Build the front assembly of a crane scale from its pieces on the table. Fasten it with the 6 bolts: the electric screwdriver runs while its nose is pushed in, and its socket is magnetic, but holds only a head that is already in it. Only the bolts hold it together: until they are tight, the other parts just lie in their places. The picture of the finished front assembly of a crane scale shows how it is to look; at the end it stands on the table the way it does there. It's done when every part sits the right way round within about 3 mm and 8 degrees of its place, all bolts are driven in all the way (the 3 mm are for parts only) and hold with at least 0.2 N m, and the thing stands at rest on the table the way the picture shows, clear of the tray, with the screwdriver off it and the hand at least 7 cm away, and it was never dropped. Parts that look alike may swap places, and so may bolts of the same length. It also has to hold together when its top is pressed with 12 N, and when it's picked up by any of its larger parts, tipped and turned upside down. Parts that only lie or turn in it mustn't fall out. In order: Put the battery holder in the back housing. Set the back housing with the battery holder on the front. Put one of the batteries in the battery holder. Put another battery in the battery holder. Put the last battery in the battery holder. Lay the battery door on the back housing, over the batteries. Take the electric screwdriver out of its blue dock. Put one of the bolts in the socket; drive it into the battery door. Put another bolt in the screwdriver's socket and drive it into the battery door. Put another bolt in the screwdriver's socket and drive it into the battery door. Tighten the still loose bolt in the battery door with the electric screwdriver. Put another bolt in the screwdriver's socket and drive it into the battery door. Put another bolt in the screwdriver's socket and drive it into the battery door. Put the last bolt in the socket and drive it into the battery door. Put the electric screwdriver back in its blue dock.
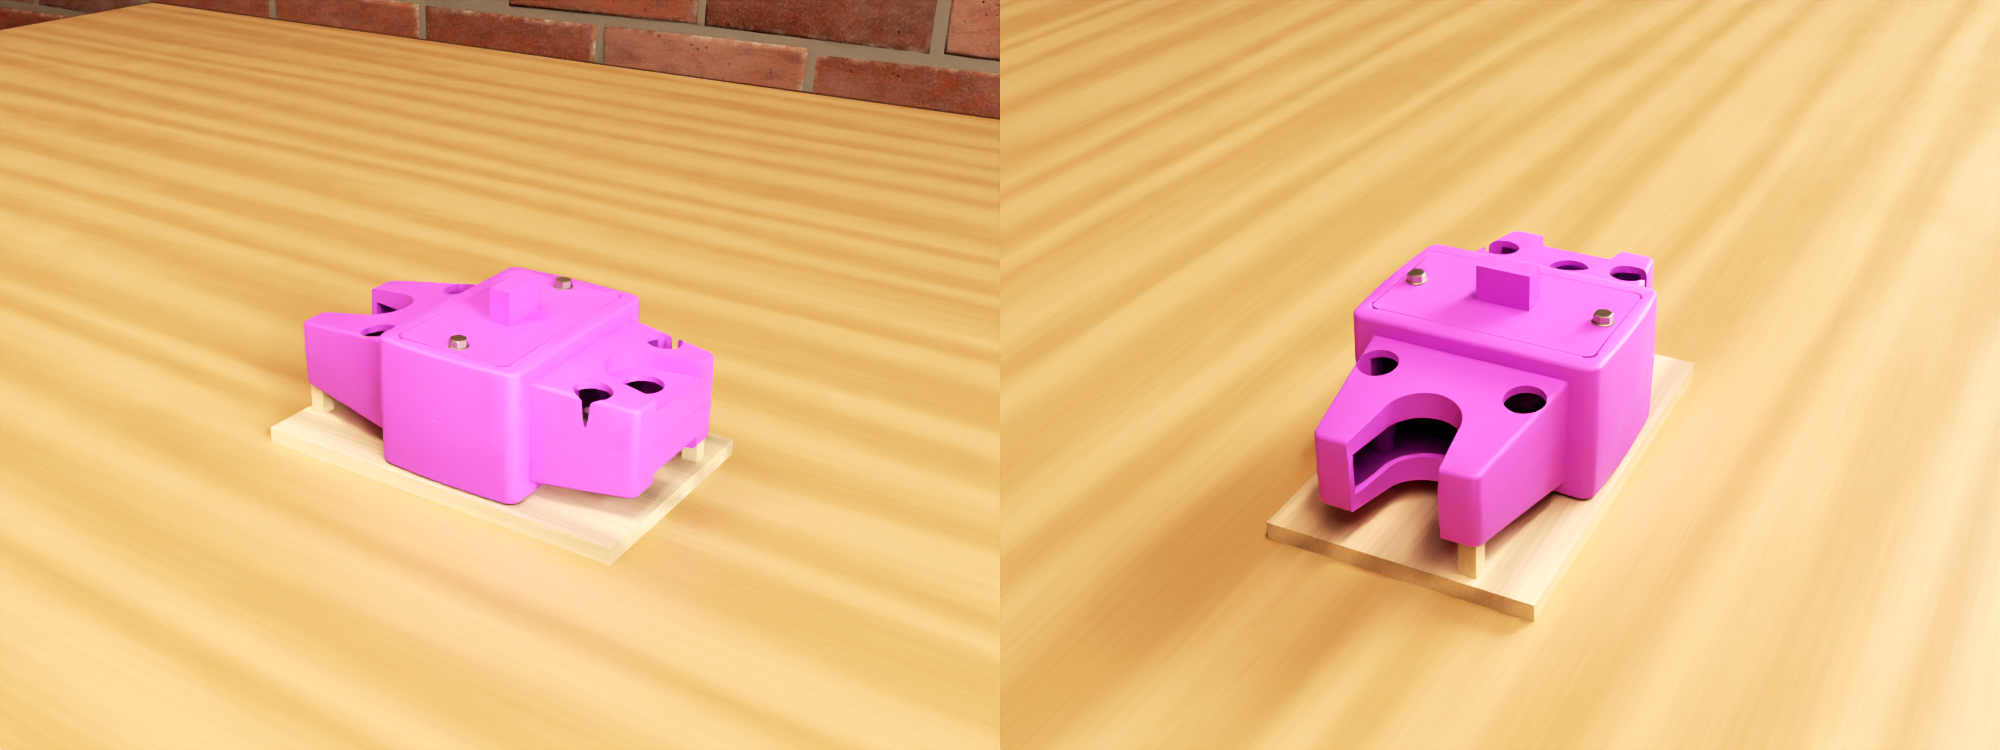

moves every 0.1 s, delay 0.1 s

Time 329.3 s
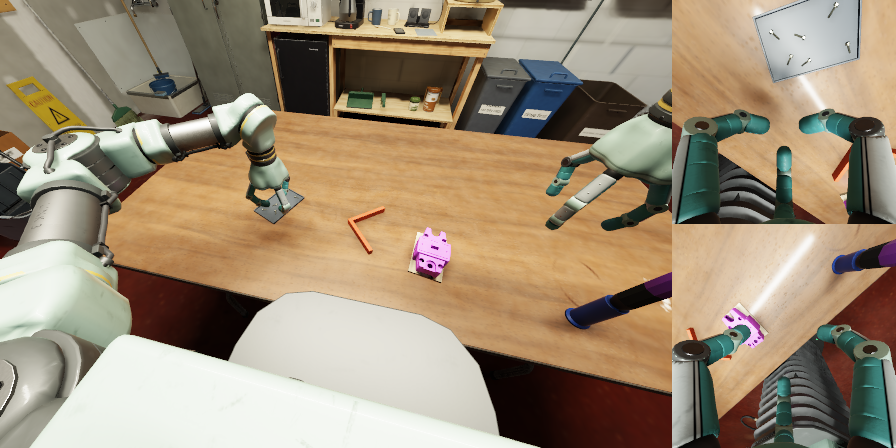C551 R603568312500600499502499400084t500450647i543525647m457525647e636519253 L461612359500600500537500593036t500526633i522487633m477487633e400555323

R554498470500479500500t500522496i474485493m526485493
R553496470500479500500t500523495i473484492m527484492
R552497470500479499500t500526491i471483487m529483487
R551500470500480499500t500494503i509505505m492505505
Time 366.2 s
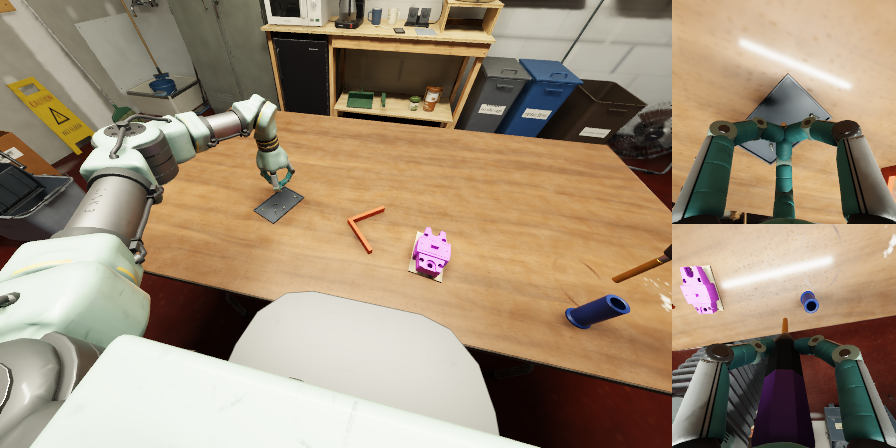C551 R624563293490599500557505418026t500480644i518511644m481512644e639528227 L451624388503600501581498558000t500508631i507496631m494496631e411555328

R444498523500498508500t499515493 L530480466504525488500
R444499521501498509500t499515493 L535483463505527487500
R445501520501498509500t499515493 L537486462506528486500
R446501521501499509500t499515492e491499533 L539489461507528485500
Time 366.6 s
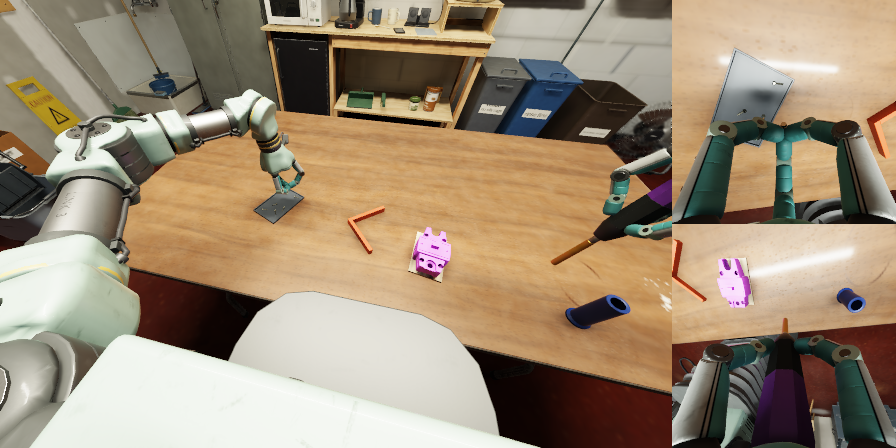C551 R604563302480598499558511419026t500480644i518511644m481512644e637527239 L462617376517598503593483531000t500508631i507496631m494496631e403553324

R445499524500499508500t499515492 L539492461509528486500
R445497526501499508500t499515492 L540494462510527486500
R446498527501498508500t499515492i469491480 L540493462511527486500m503502498
R447498526501498509500t499515493 L540494462513527486500
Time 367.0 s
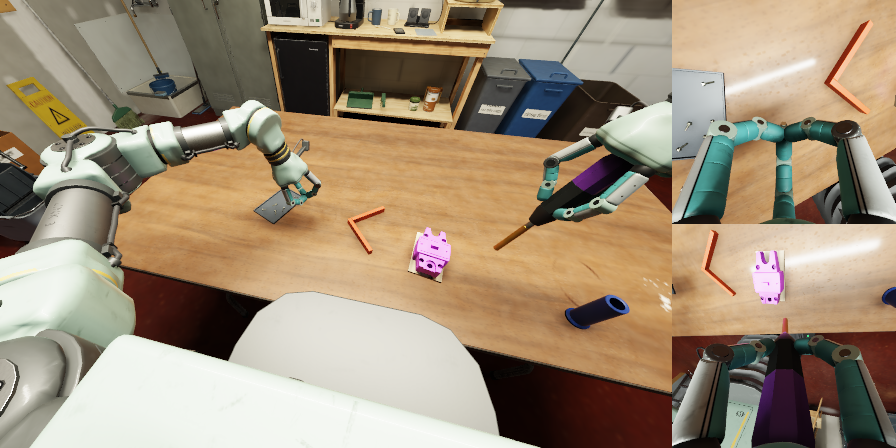C551 R584565314471596498559517421026t500480644i518511644m481512644e634528256 L478615365535593504593465495000t500508631i507496631m494496631e398558323

R447496524501499509500t499515493 L541495461514526486500
R446496522501499509500t499514493m534485476 L541495461515526486500
R446496522501499508500t499515492 L540494461516525486500
R449502520501499508500t499515492 L539493462517523486500
